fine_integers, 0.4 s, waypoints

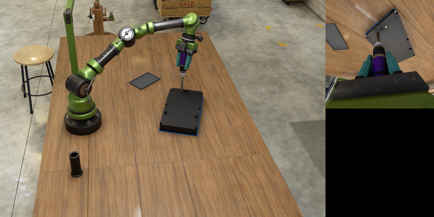R 489 152 960, -19 -20 -96, 71 -70 0, 39. Camera 143 -1389 1902, 13 78 -61, 99 -14 3
48859,15151,95999,27754,11560,-3853,3897

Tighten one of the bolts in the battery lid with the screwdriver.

49103,15229,96118,27735,11540,-3860,0
